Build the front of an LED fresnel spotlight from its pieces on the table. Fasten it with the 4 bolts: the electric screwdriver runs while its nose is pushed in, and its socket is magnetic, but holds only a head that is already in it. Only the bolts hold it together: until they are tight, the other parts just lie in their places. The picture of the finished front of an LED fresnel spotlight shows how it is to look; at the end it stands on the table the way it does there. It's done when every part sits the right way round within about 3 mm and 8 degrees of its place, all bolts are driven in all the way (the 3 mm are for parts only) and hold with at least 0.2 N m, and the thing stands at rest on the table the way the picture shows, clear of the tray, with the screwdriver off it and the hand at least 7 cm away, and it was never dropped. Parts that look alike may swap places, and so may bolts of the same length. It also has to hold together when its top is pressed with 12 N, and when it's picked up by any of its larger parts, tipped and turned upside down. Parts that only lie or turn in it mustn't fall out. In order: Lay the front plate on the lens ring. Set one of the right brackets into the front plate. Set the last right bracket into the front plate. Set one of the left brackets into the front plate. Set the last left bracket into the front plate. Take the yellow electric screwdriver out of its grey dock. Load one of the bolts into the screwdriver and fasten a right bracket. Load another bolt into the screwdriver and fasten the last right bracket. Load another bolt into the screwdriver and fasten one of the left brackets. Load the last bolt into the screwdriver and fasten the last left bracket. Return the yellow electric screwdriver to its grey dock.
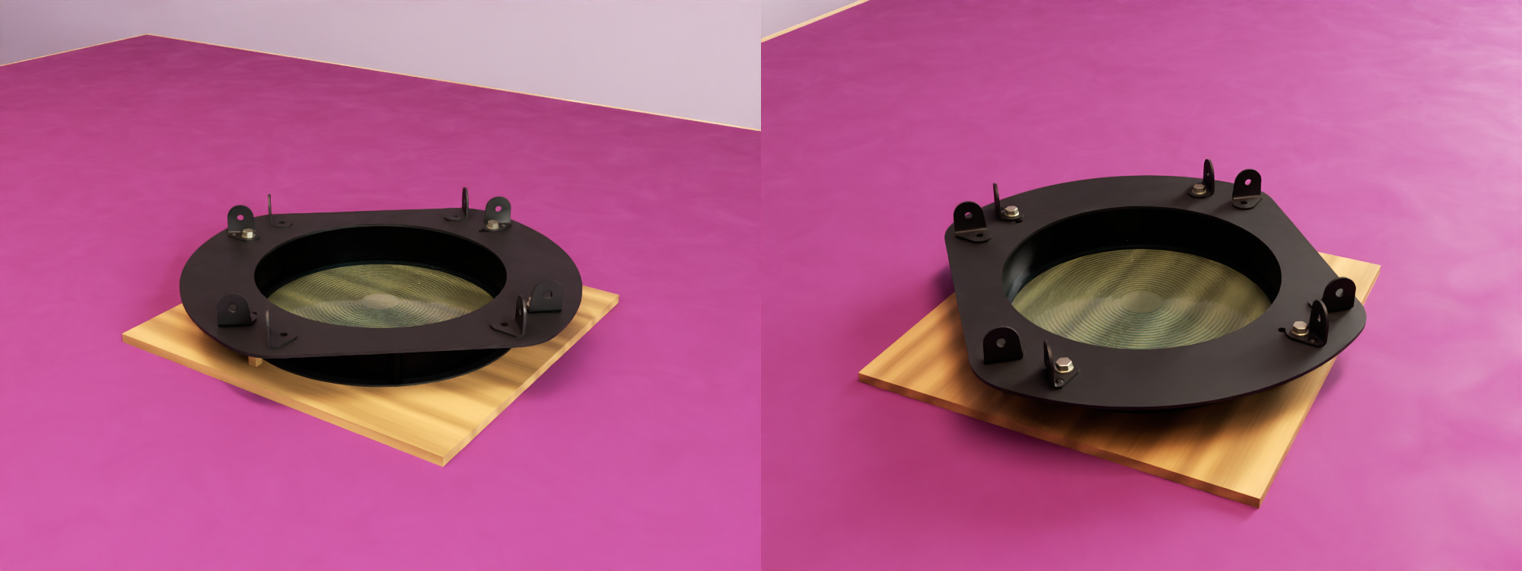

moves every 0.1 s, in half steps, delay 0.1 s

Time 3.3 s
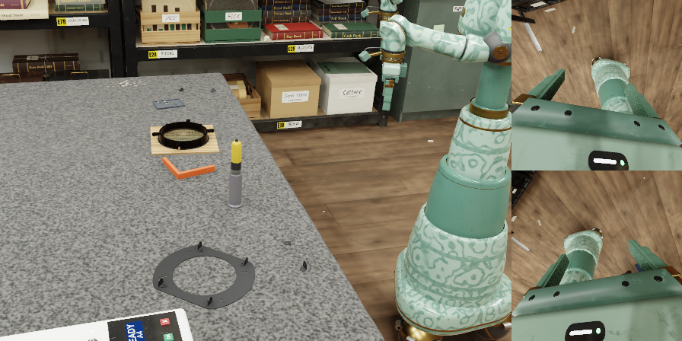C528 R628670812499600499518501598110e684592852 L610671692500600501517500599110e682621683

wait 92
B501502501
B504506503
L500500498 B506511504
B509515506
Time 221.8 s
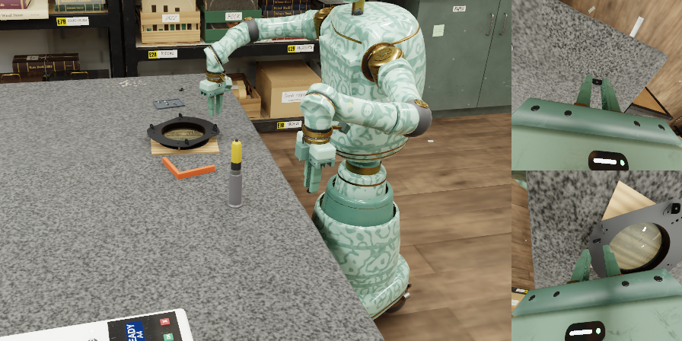C528 R476717766500600500431500428024e505657833 L546681576499600499540500408018e609646608

hold
L500500500498500500500
L500500500
hold
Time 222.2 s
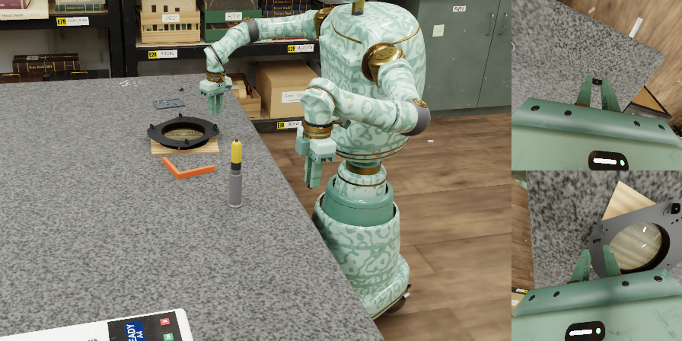C528 R476717766500600500431500428024e505657833 L546679576499600499540499408018e608646608

hold
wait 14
B501498500
B503491500
R500500502 B507481500
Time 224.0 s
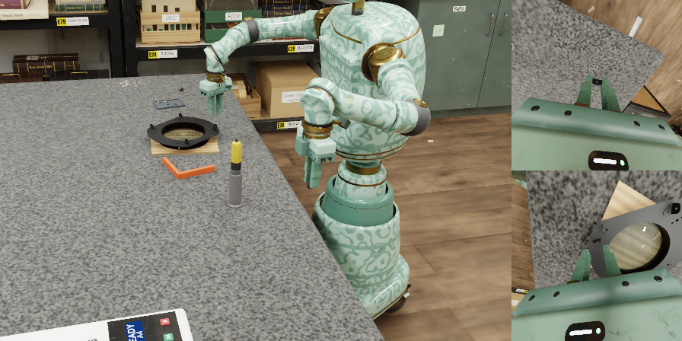C528 R476717766500600500431500428024e505657833 L546679576499600499540499408018e608646608

B510472500
B514463500
B517455501
B519447501
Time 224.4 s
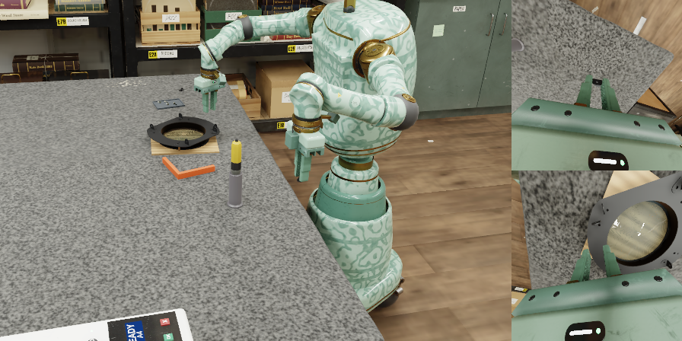C528 R468716777500600500431500428024e495657847 L538679588499600499540499408018e598646622

B521442500
B523437500
B523436501
B524434501
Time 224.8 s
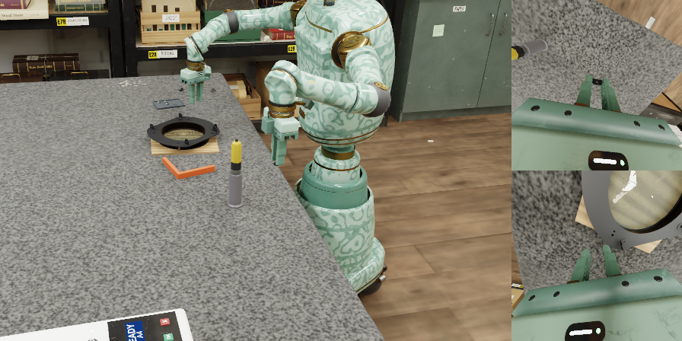C528 R454717796500600500431500428024e483657863 L524679607499600498540499408018e587646638

B524436500
B523437500
B521442500
B519448501
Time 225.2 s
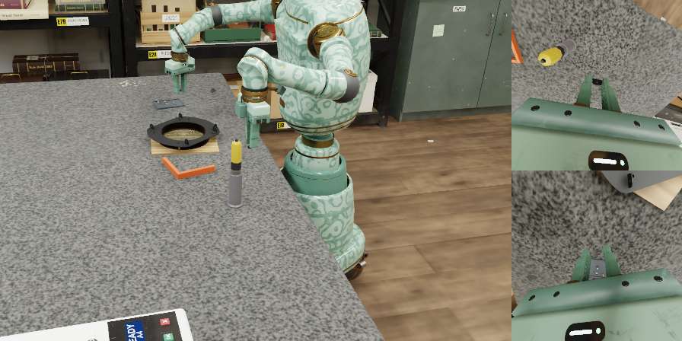C528 R437717819500600500431500428024e466657887 L507679630499600498540499408018e570646662

B517455501
B514463500
B510472500
B506481500
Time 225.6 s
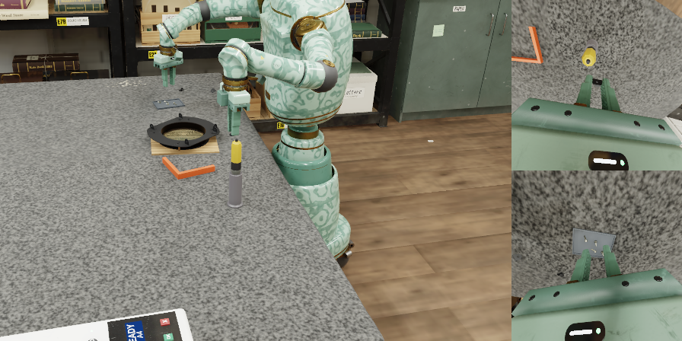C528 R425717836500600500431500428024e454657903 L495679647499600498540499408018e558646678

hold
hold
hold
hold
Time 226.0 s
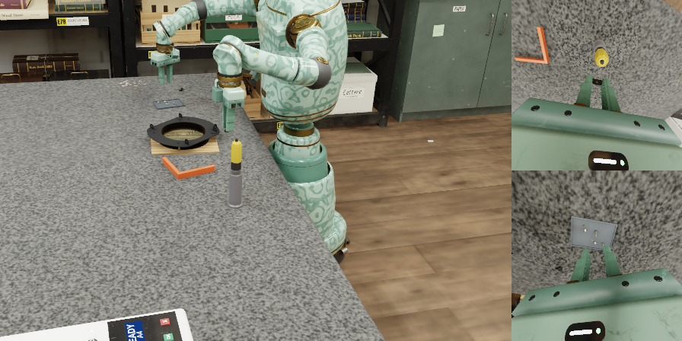C528 R422717840500600500431500428024e451657907 L493679651499600498540499408018e555646683

hold
hold
hold
hold
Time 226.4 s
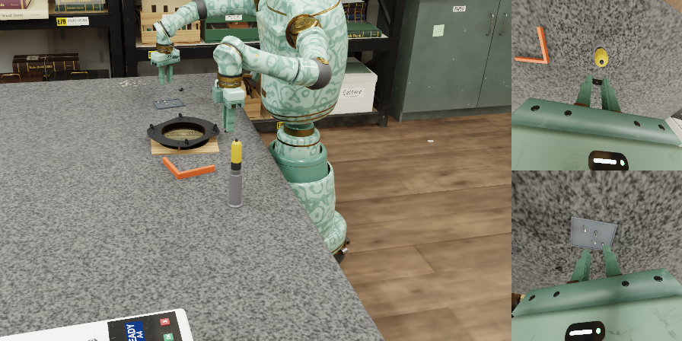C528 R422717840500600500431500428024e451657907 L493679651499600498540499408018e555646683

hold
hold
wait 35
L496502506500496500500
L489504519500490500500
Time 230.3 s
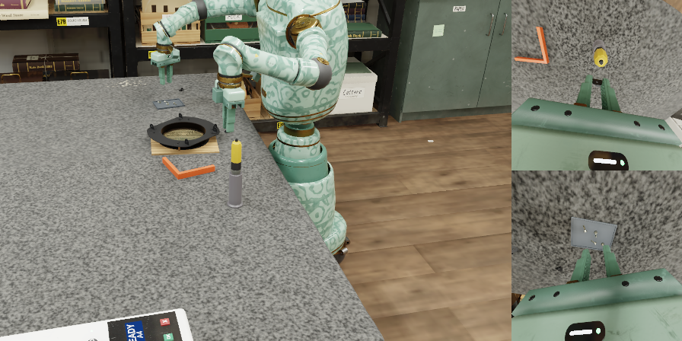C528 R422717840500600500431500428024e451657907 L493679651499600498541499409018e555646683

L476510535500480500500
L463516552502472500500
L453524564502464500500
L450528573502460500500
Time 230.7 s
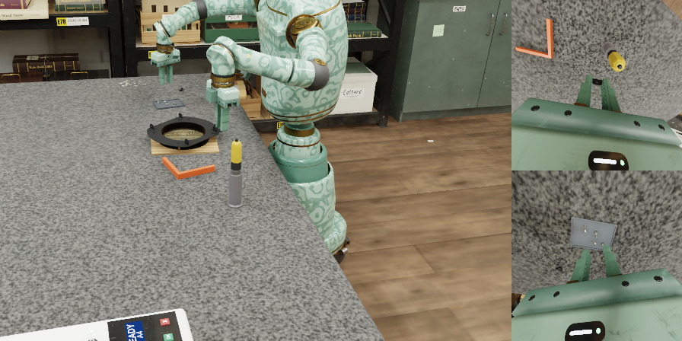C528 R422717840500600500431500428024e451657907 L487682659500600499555499416018e553647683

L448530577502458500500
L446530581502456502500
L448530583502456502500
L450530583502456500500
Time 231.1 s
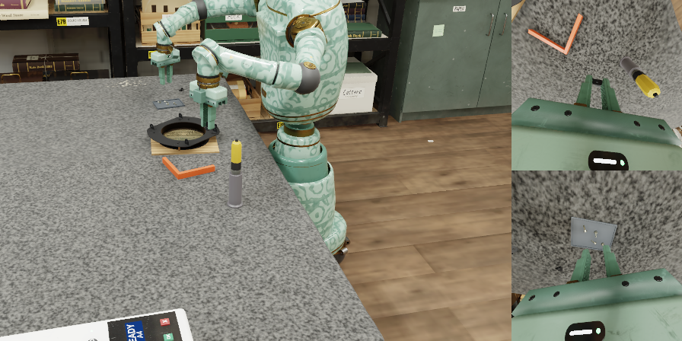C528 R422717840500600500431500428024e451657907 L474690678499600499581500441018e545650684

L450530579502456500500
L448528579500456500500
L446526579500456500500
L444526579502458500500
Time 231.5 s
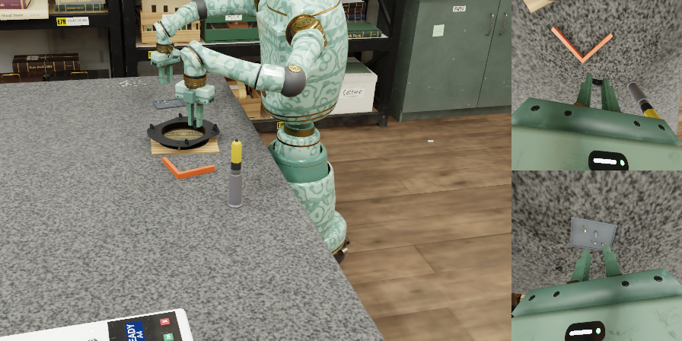C528 R422717840500600500431500428024e451657907 L462696694500600500595500470018e534654686

L444526577502458502500
L444526579502456500500
L446526577500456500500
L446528577500456500500
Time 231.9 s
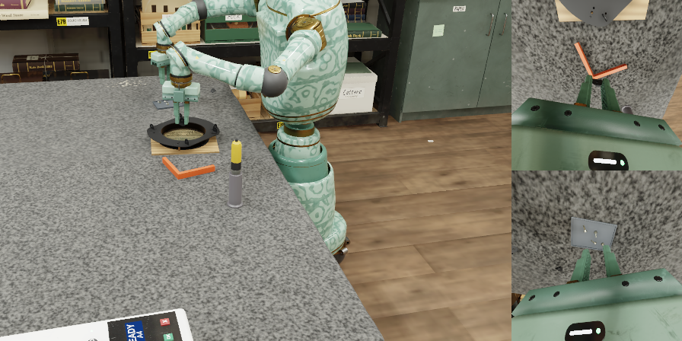C528 R422717840500600500431500428024e451657907 L452701708501600501600499497018e524656690

L446530577500456502500
L446528579502458502500
L448526579502458500500
L450524577500456500500
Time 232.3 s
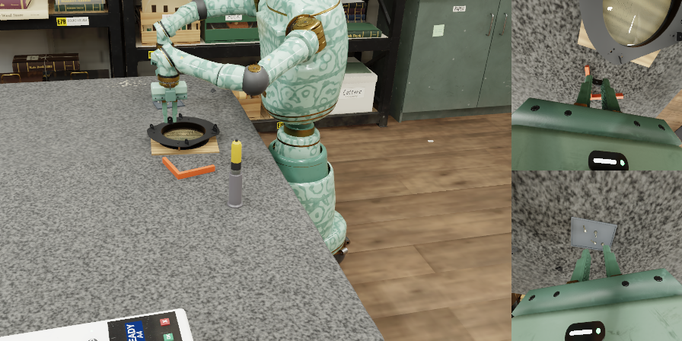C528 R422717840500600500431500428024e451657907 L440707725501600501596499529018e510658699

L450524575500456500500
L450524577502458500500
L448528577502458500500
L446530577500456502500
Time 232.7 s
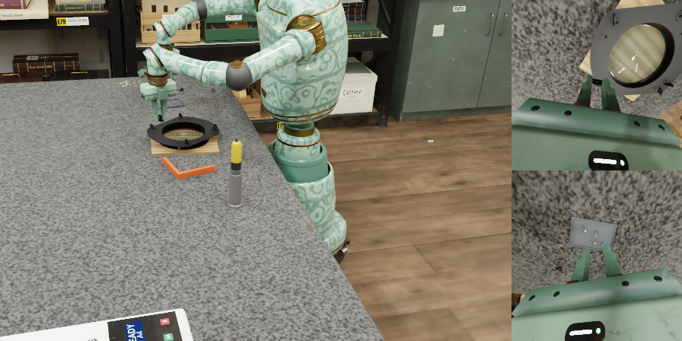C528 R422717840500600500431500428024e451657907 L429713741501600502582498557018e498659710

L455534564500462502500
L470542546500474502500
L485546525500486502500
L496542508
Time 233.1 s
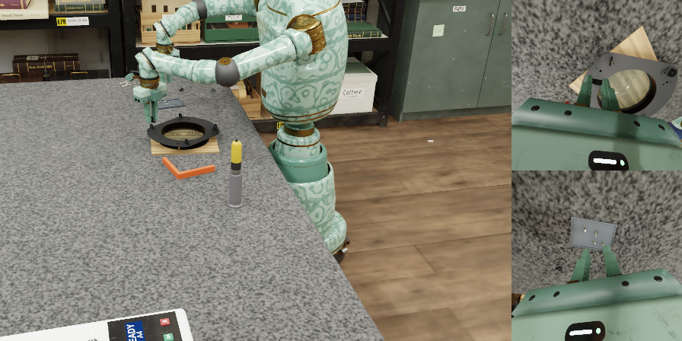C528 R422717840500600500431500428024e451657907 L421722753501600502566498575018e488663726

L500530500
L502518500
L500508500
hold
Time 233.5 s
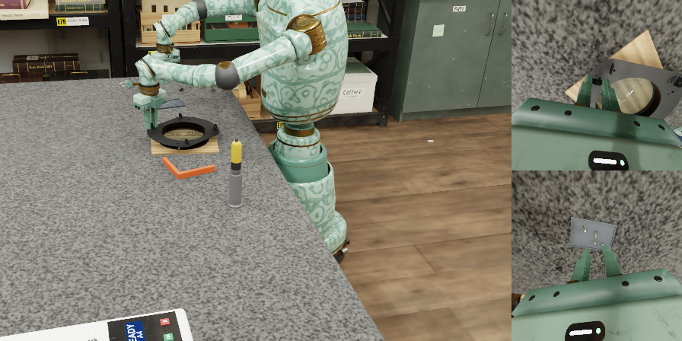C528 R422717840500600500431500428024e451657907 L420727753500600502566499575018e488665727

hold
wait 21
L502500500
L502506502502500498500
L504512506
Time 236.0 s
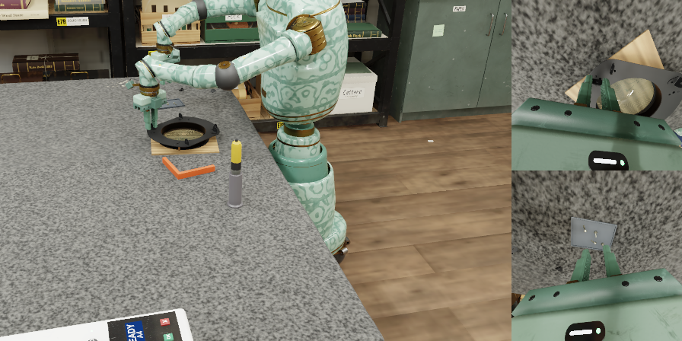C528 R422717840500600500431500428024e451657907 L420727753500600502566498575018e488665727

L504512506502500500500
L502510502
L502508500
L500506500
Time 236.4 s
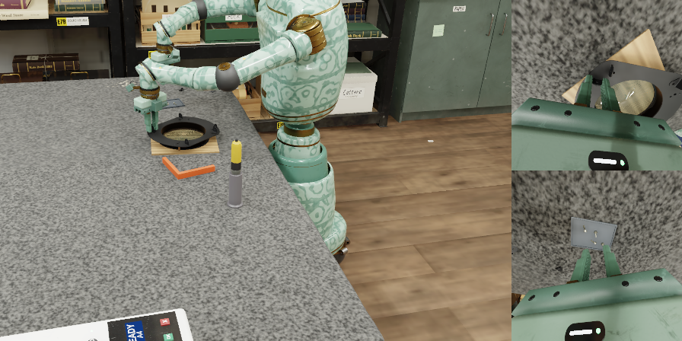C528 R422717840500600500431500428024e451657907 L421730754501600503566497575018e489667727

L500502500
L500500500
hold
hold
L502500500
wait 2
L504500500
hold
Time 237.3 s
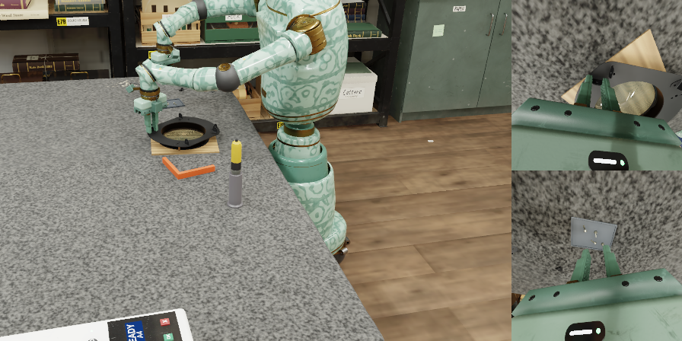C528 R422717840500600500431500428024e451657907 L421731754501600503566497575018e489667727

L502500502
hold
L500500502
hold
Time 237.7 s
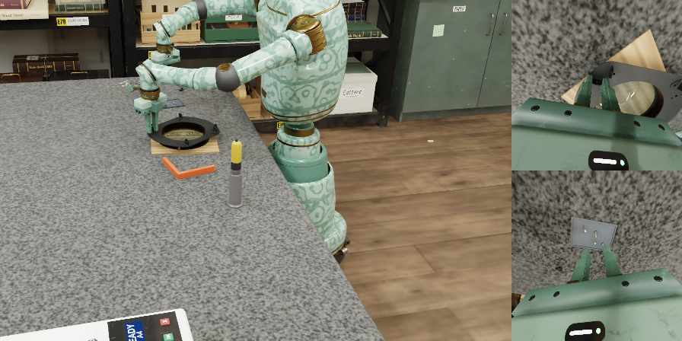C528 R422717840500600500431500428024e451657907 L421731754500600503566497575018e489667728

L500502500
L500500498
L502500498
hold
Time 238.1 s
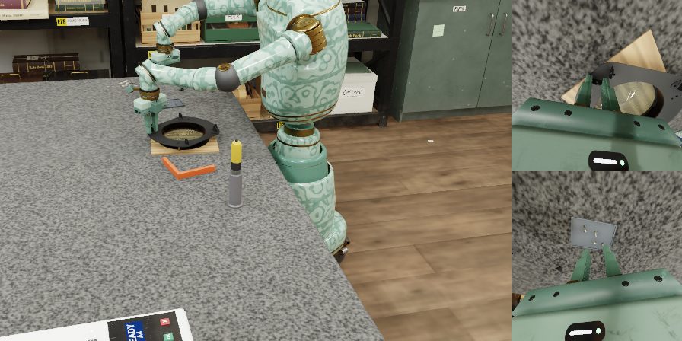C528 R422717840500600500431500428024e451657907 L421731754501600503566497575018e489667728

L502500500
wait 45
L502500500500500500514
L502500500500500500506
hold
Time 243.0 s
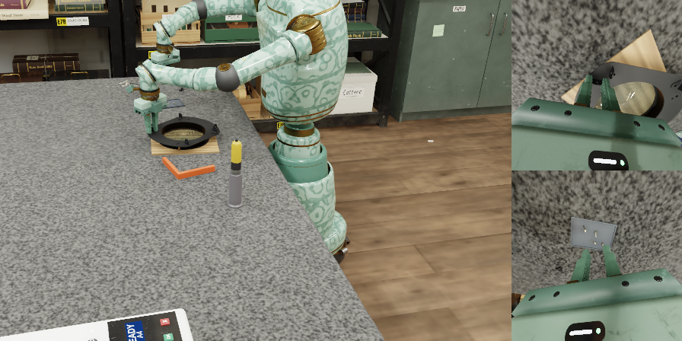C528 R422717840500600500431500428024e451657907 L421731754501600503566497575029e489668728

hold
R502500504502504500488 L500496500
R503500512510516495500 L500490500
R503500520518530493500 L502482500
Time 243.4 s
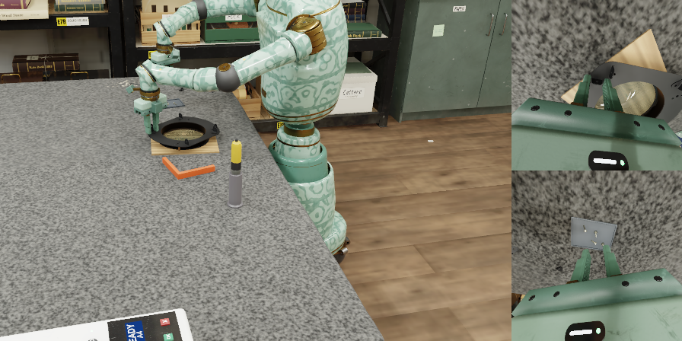C528 R422717840500600501430500428017e451657907 L421731754501600503566497575024e489668728

R504502530526544493500 L502474498
R504504538532552494500 L502466498
R504504540536556496500 L502456500
R506502540538554498500 L502454500
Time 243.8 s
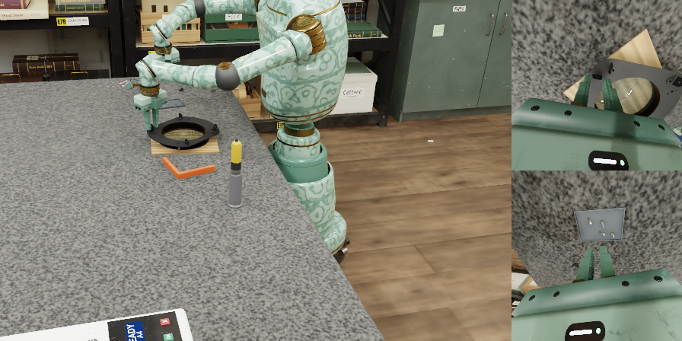C528 R423718846507598516413514453012e449653903 L421726753500600503566497575024e489665726

R506500540540554500500 L500462500
R506500540542552504500 L500474500
R506500542542550508500 L500486502
R506500542543548510500
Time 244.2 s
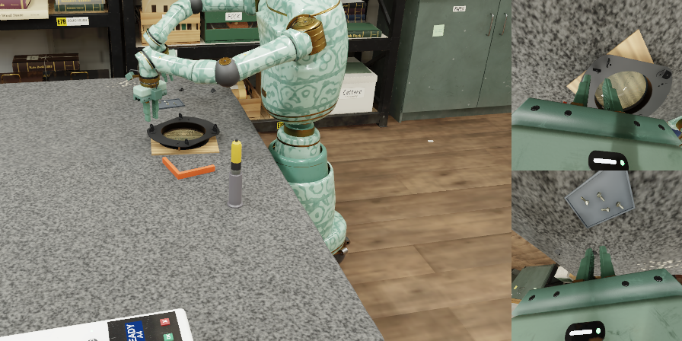C528 R423718855518590539402522495012e446647895 L421719753500600503566497575024e488662725

R506500540545546514500
R504500536543542516500
R501498528535532514500
R501498520524522509500
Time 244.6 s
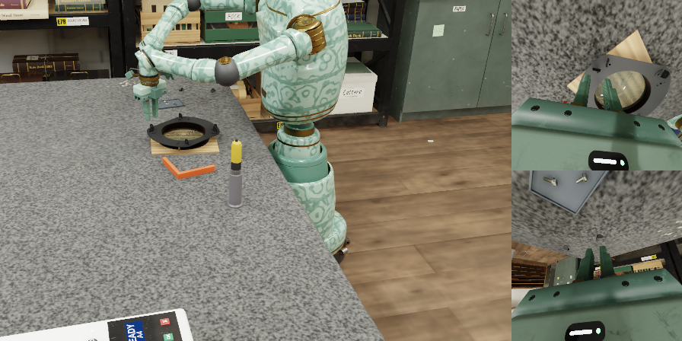C528 R424719863527577558406508533012e444643886 L421718753501600503566497575024e488661725

R503498510512512505500
R502498504504504502500
hold
hold
